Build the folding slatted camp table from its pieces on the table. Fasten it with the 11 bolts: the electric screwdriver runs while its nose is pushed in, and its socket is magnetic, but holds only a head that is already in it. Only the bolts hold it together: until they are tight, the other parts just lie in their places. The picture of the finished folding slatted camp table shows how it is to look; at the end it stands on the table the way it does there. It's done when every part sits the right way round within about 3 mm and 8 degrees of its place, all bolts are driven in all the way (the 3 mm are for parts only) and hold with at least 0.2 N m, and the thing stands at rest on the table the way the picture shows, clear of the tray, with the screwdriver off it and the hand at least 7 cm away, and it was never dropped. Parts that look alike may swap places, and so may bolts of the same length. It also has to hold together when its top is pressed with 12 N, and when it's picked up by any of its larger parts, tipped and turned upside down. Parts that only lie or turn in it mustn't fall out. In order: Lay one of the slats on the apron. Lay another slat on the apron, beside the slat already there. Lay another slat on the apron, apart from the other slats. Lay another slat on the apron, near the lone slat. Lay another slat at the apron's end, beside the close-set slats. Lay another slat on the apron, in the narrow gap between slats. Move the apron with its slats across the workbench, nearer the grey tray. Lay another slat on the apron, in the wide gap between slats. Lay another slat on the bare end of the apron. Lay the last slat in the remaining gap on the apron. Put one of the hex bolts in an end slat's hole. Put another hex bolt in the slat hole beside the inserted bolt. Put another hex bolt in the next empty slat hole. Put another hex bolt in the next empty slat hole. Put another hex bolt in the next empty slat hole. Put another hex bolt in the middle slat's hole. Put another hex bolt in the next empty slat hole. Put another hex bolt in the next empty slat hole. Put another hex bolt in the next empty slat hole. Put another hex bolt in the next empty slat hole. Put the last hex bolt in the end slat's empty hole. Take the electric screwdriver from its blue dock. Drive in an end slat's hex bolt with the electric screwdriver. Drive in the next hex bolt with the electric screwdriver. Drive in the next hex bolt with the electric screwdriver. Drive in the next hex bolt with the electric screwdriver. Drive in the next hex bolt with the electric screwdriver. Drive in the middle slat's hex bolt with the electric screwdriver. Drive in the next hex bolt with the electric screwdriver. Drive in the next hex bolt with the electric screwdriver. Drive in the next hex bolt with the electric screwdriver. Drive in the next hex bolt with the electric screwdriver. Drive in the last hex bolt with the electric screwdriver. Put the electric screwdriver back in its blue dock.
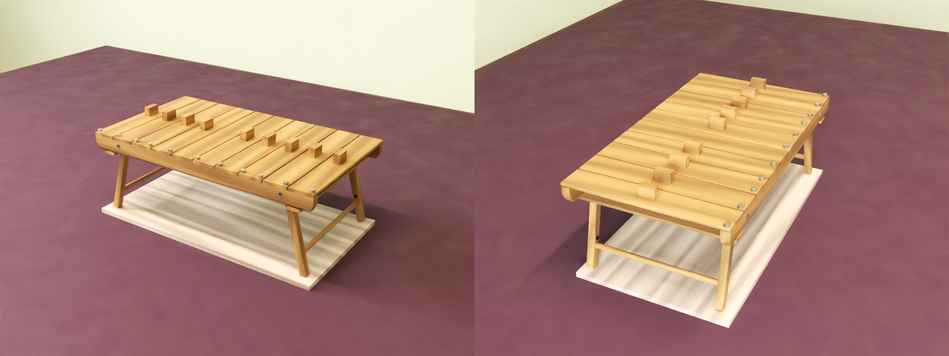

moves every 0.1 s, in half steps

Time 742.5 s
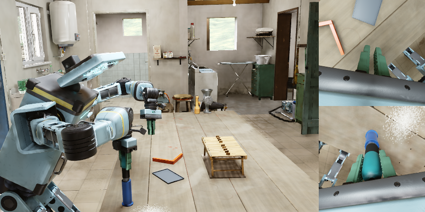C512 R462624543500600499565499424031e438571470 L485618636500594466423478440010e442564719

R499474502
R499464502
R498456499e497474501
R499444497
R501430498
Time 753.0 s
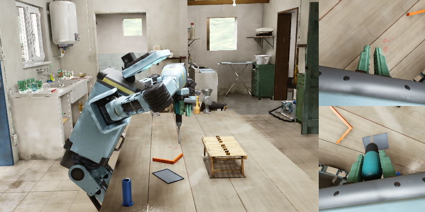C512 R522587622500600499554499416031e497553551 L542618733500594466423478440010e486568805

R539502566500546500500
R545504577500554500500
R548506581500558500500
R549504583501560498500e538474578
R549504582501560498500
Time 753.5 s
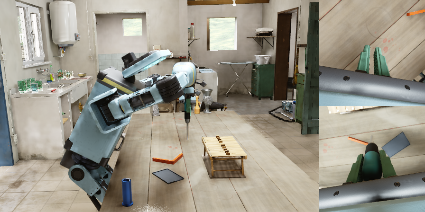C512 R535589643500600499504499400031e509548569 L543618733500594466423478440010e486568805

R549506579499560497500
R548506581500560500500
R549502583500560500500
R549504583501560498500
R547506583501558498500
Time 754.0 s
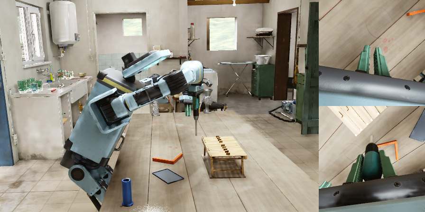C512 R549591665500600499449499414031e517545593 L543618733500594466423478440010e486568805

R543504572501552498500
R538502560501544498500
R526500543501532498500
R515500525500520500500
R508498511500510500500
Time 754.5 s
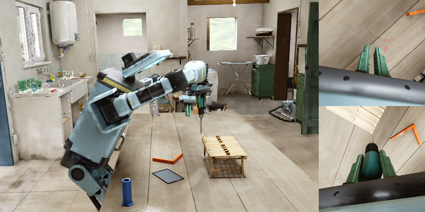C512 R556592678500600499425499434031e519545611 L542618733500594466423478440010e486568805

R503498504500504500500
hold
hold
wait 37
R501500498
R503508493
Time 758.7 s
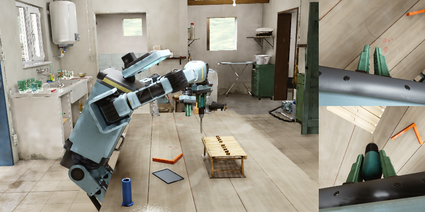C512 R557592678500600499424499435031e519545612 L542618733500594466423478440010e486568805

R506514487
R506514487
R503512490
R500508496
R501506498
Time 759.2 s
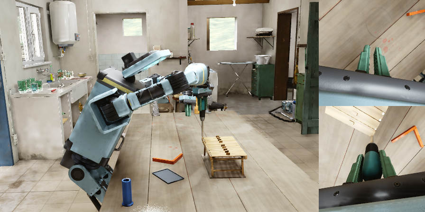C512 R558595675500600499424499435031e519547609 L542618733500594466423478440010e486568805

R500504500
R498502499
R498502499
hold
R500504500
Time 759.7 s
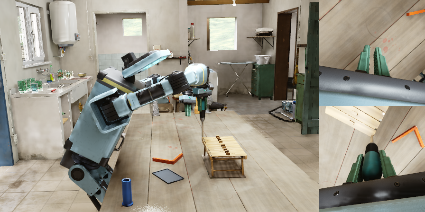C512 R558596675501600499424500435031e520547609 L542618733500594466423478440010e486568805

hold
R500506500
hold
R500508500
R500508500
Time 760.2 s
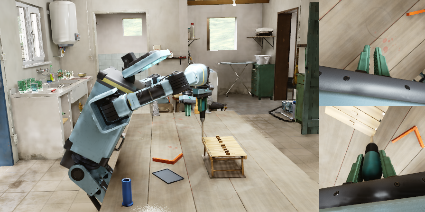C512 R558596675500600499424500435031e520547609 L542618733500594466423478440010e486568805

R500510500
hold
R501510498
hold
R500510500
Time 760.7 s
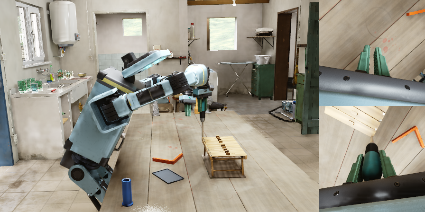C512 R558597675500600499424500435031e520548609 L542618733500594466423478440010e486568805

hold
R500510500
hold
hold
hold
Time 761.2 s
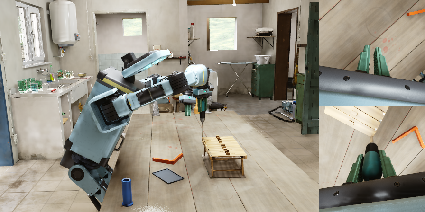C512 R558597675500600499424500435031e520548609 L542618733500594466423478440010e486568805

R501508498
hold
hold
hold
hold
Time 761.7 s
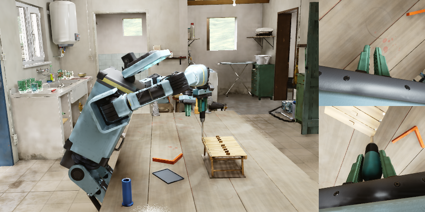C512 R558597675500600499424500435031e520548609 L542618733500594466423478440010e486568805

hold
hold
hold
hold
hold
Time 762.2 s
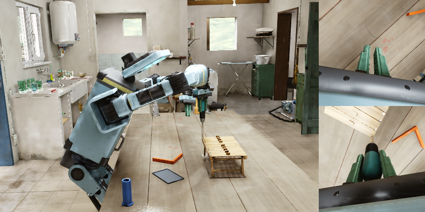C512 R558597675500600499424500435031e520548609 L542618733500594466423478440010e486568805

hold
hold
R501508498
hold
hold
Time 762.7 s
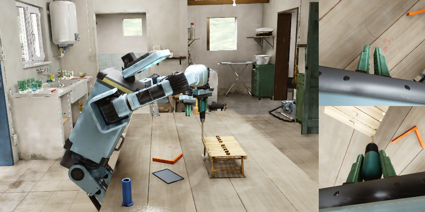C512 R558597675500600499424500435031e520548608 L542618733500594466423478440010e486568805

hold
R500508500
hold
hold
hold
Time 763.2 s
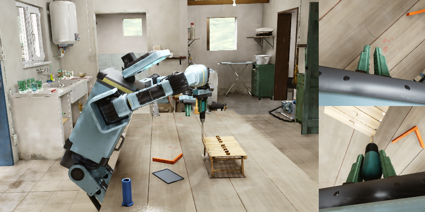C512 R558597675500600499424500435031e520548609 L542618733500594466423478440010e486568805

hold
R501508498
R501510498
hold
hold
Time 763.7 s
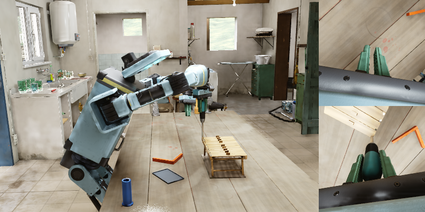C512 R558598675500600499424500435031e520548608 L542618733500594466423478440010e486568805

hold
hold
hold
hold
hold
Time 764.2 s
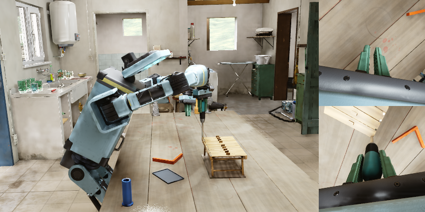C512 R558598675500600499424500435031e520548608 L542618733500594466423478440010e486568805

R499508497
hold
hold
hold
R501508498
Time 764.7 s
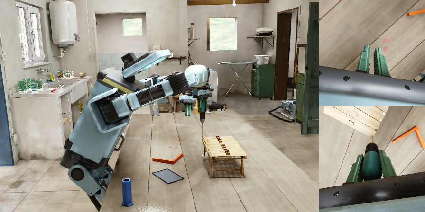C512 R558598675500600500424500435031e520548608 L542618733500594466423478440010e486568805

R501510498
hold
hold
R501510498
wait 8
R501506498
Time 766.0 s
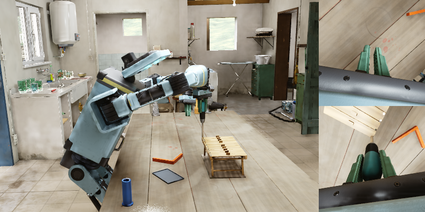C512 R558598675500600500424500435031e520548608 L542618733500594466423478440010e486568805

R499502497
R499506497
R499512497
R501514498
hold
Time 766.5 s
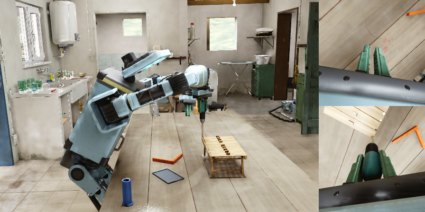C512 R558598675500600500424500435031e520548608 L542618733500594466423478440010e486568805

R501514498
hold
hold
hold
hold
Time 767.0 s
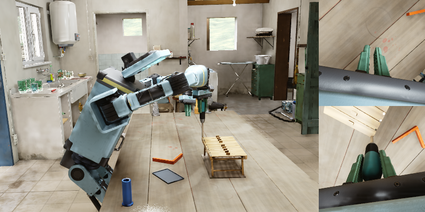C512 R558598675500600500424500435031e520548608 L542618733500594466423478440010e486568805

hold
hold
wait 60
R500510500
R500502500
R500498496502500501500
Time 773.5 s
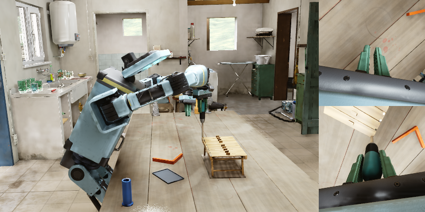C512 R558597675500600499424500435031e520548608 L542618733500594466423478440010e486568805

R502500487509500500500
R501504479517500502500
R500506471521500501500
R500508467526500501500e495514422
R501510465526500501500
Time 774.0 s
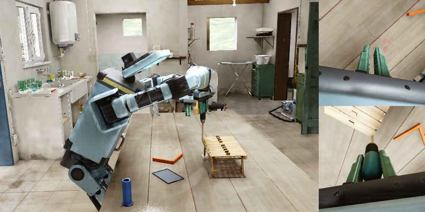C512 R558597670500599513424509435031e519550593 L542618733500594466423478440010e486568805

R500510467526500501500
R500512467526500501500
R501514470524498501500
R501514476521498501500
R499512484515500501500
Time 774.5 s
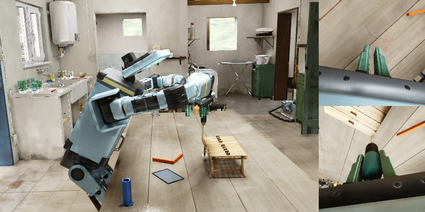C512 R558600660500592539424525440031e516558575 L542618733500594466423478440010e486568805

R500508491509500500500
R499504497504500500500
R500502500502500501500
R499498502
R499494502
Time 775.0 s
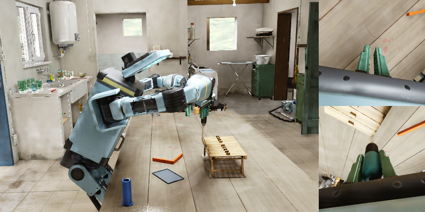C512 R558600658500590543424528441031e515560572 L542618733500594466423478440010e486568805

R498488504
R497482505497500501500
R499482511487500500500
R501482521476500499500
R500484529471500500500
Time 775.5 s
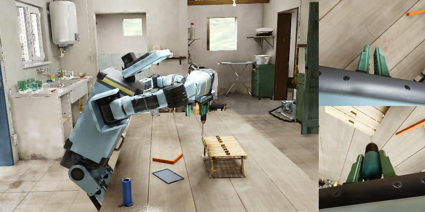C512 R558597660499593536424523439031e516555578 L542618733500594466423478440010e486568805

R496484531470500499500
R495488529470500499500
R493492528470500499500
R495494524474500499500
R499496521479500499500
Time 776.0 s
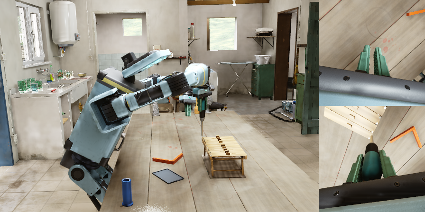C512 R557594669500600505424503435031e519547599 L542618733500594466423478440010e486568805

R500498513487500500500
hold
hold
R499498497
hold
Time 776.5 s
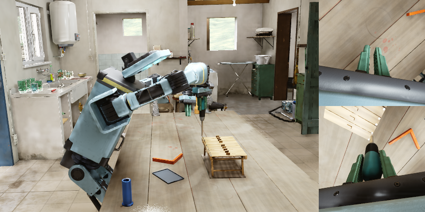C512 R557594670500600499424499435031e519546604 L542618733500594466423478440010e486568805

hold
hold
R500498500
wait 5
R500498500498500499500
hold
hold
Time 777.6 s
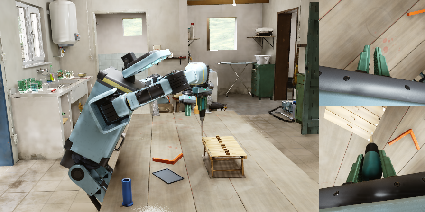C512 R557594670500600499424499435031e519545604 L542618733500594466423478440010e486568805

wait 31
R499500497
R502502492
R503504488
R504504491
R502504496
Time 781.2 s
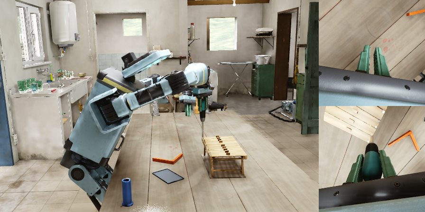C512 R557595669500600499424499435031e519546602 L542618733500594466423478440010e486568805

R500504500
R500504500
R500504500
R500506500
hold
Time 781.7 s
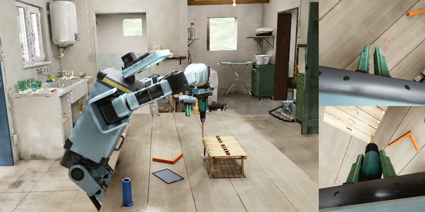C512 R557595668500600499424499435031e519546602 L542618733500594466423478440010e486568805

R500506500
R501506498
R502508496
R502508496
R502508496
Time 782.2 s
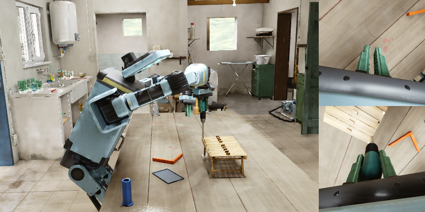C512 R558596668500600499424500435031e519547602 L542618733500594466423478440010e486568805

R501510498
R501512498
hold
R502510501
hold
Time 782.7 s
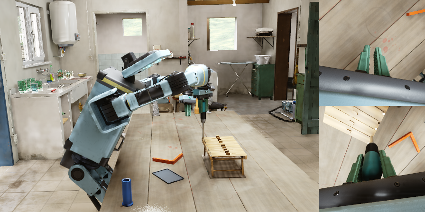C512 R558596668500600499424499435031e519547602 L542618733500594466423478440010e486568805

R500512500
hold
hold
hold
hold
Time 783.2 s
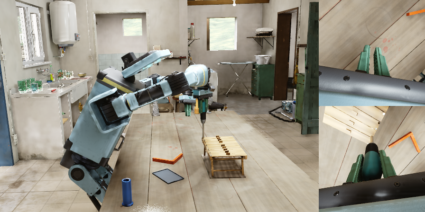C512 R558597668500600499424499435031e519547602 L542618733500594466423478440010e486568805

hold
hold
hold
hold
hold
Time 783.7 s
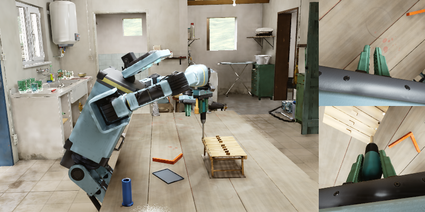C512 R558597668500600499424499435031e519547602 L542618733500594466423478440010e486568805

hold
hold
hold
hold
hold
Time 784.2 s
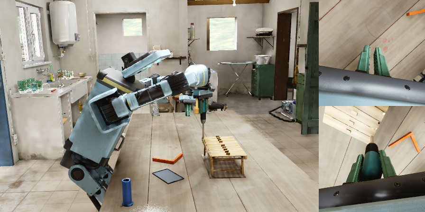C512 R558597668500600499424499435031e519547601 L542618733500594466423478440010e486568805

R501510498
hold
hold
R500510500
hold
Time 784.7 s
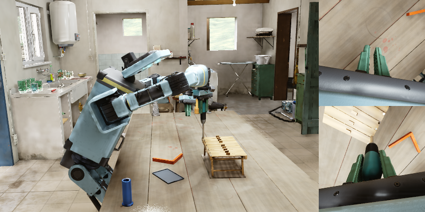C512 R558597668500600499424500435031e519547601 L542618733500594466423478440010e486568805

hold
R501510498
hold
R501510498
hold
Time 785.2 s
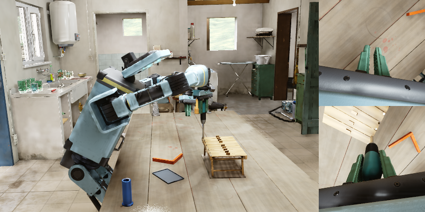C512 R558597668500600499424500435031e519547601 L542618733500594466423478440010e486568805

hold
R501510498
hold
hold
hold
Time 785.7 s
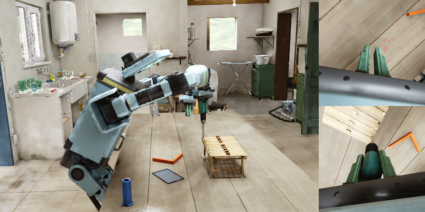C512 R558597668500600499424500435031e519547601 L542618733500594466423478440010e486568805

R501510498
hold
R501510498
hold
R501510498
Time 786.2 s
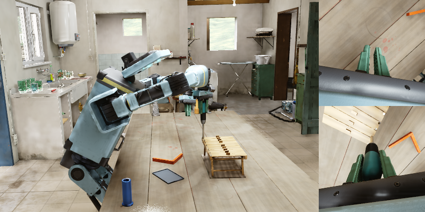C512 R558598667500600499424500435031e519548601 L542618733500594466423478440010e486568805

hold
R501510498
hold
R501510498
R501512498
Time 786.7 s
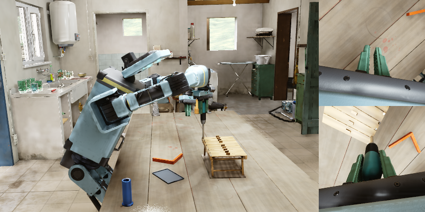C512 R558598667500600499424500435031e519548601 L542618733500594466423478440010e486568805

hold
hold
hold
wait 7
R501508498
R501504498
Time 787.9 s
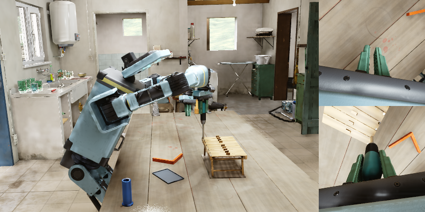C512 R558598667500600499424500435031e519548601 L542618733500594466423478440010e486568805

hold
R501510498
R501514498
R501514498
hold
R503514499
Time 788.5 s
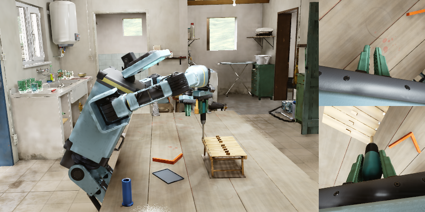C512 R558598667500600499424500435031e519548601 L542618733500594466423478440010e486568805

hold
hold
R501514498
hold
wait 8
R503506499
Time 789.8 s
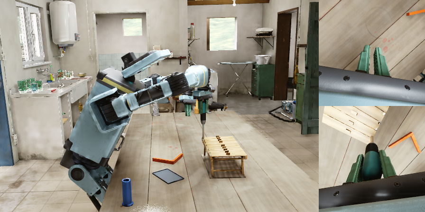C512 R558598667500600499424500435031e519548601 L542618733500594466423478440010e486568805

R501498498500500500500
R501498494504500500500
R501502485512500499500
R501506474520500501500
R500506467524500501500
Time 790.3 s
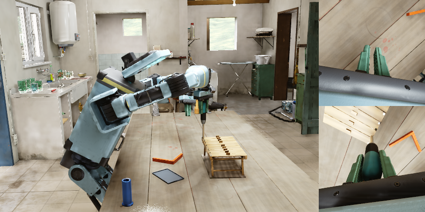C512 R558597664500600507424505435031e519549594 L542618733500594466423478440010e486568805

R501508465527500500500
R501510465527500500500
R500512467526500501500
R500514469526500501500
R499514470524500501500
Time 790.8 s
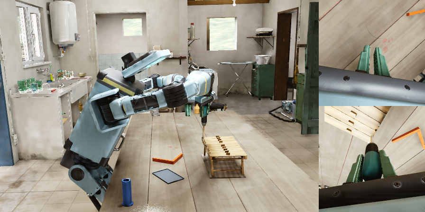C512 R558599655500595532424521438031e515557574 L542618733500594466423478440010e486568805

R499514475520500501500
R499512484513500502500
R499508493506500501500e492506485
R498502499502500501500 Le500500500
R499498502
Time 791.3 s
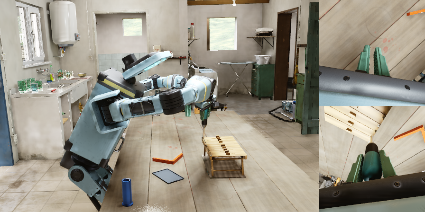C512 R558600651501590543424528442031e511561566 L542618733499594466423478440010e486569805

R499494502
R500496500
R499490502497500501500
R499482506493500501500
R498480513483500498500
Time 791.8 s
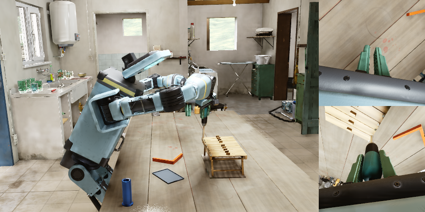C512 R558598651500591541424527441031e512558568 L543618733500594466423478440010e486568805

R499482521474500499500
R498486528470500499500
R497488530470500499500
R497490530470500499500
R498492528471500500500
